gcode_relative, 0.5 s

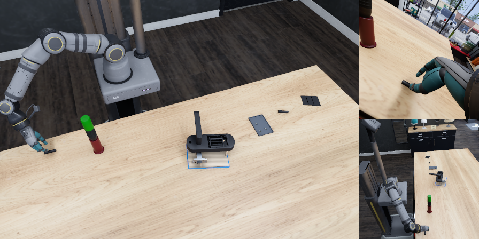R 340 -390 812, 2 32 -95, 100 -4 0, 13, tips 13 21 105, 13 57 105, 6 36 63. Base. Camera 1124 -66 1789, -58 22 -79, 35 94 0

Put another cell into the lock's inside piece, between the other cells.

G91 G1 X0.4 Y-10.6 Z-16.9 A-15.7 B0.8 C0.9 S12.7
